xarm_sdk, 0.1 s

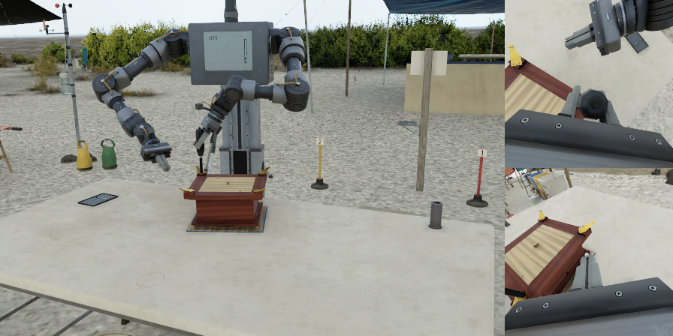R 558 -161 206, 62 61 -50, 70 -71 0, 2. L 438 -67 272, 25 -53 -81, -90 -43 0, 31. Base. Camera 2355 507 698, -95 -18 -26, -18 98 -2
right.set_servo_cartesian([558.4, -161.0, 206.1, 179.7, -60.3, 45.1])
right.set_gripper_position(14)
left.set_servo_cartesian([438.4, -67.4, 271.8, -180.0, -35.6, -64.8])
left.set_gripper_position(243)
base.move(0.0, 0.0, 0.0)

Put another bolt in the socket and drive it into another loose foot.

right.set_servo_cartesian([559.3, -161.2, 205.5, 179.8, -60.3, 45.0])
right.set_gripper_position(0)
left.set_servo_cartesian([438.6, -67.5, 271.2, -179.8, -35.7, -65.0])
left.set_gripper_position(3)
